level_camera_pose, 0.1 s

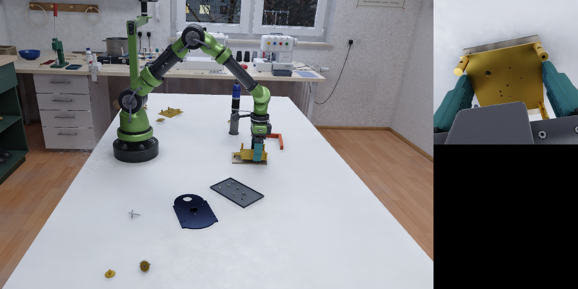R 173 541 1161, 0 100 0, -2 0 -100, 87. Camera 571, 2 41 91, 100 -4 0
R543635540500600500498500400087

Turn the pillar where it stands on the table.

R543635540500600500490500400077
